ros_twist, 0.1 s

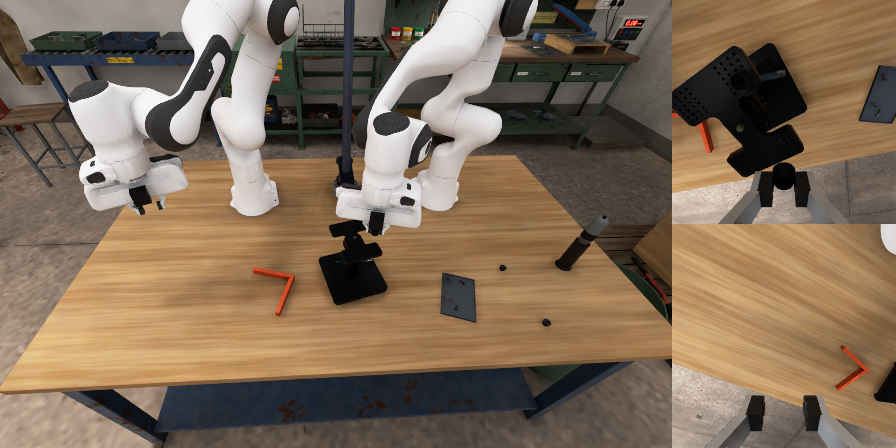R 398 -522 279, 0 -1 -100, -42 91 -1, 32. L 453 33 236, 1 0 -100, 25 97 0, 17. Camera 991 -105 770, -72 5 -69, 6 100 1

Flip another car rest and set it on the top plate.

right_twist: {linear: {x: 0.000, y: 0.000, z: 0.000}, angular: {x: 0.00, y: 0.00, z: 0.00}}
right_gripper: {position: 0.032}
left_twist: {linear: {x: 0.000, y: 0.000, z: -0.020}, angular: {x: 0.00, y: 0.00, z: 0.00}}
left_gripper: {position: 0.013}
